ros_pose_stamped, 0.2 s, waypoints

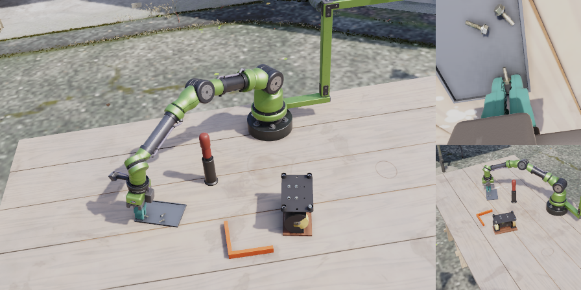R 359 -492 17, -5 -15 -99, 94 -35 0, 9. Camera 1516 -245 1210, -77 2 -64, 11 99 -11
pose: {position: {x: 0.3586, y: -0.4922, z: 0.0172}, orientation: {x: 0.819, y: 0.569, z: -0.064, w: 0.046}}
gripper: {position: 0.0087}

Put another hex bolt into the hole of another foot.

pose: {position: {x: 0.3591, y: -0.4920, z: 0.0163}, orientation: {x: 0.818, y: 0.570, z: -0.063, w: 0.045}}
gripper: {position: 0.0003}
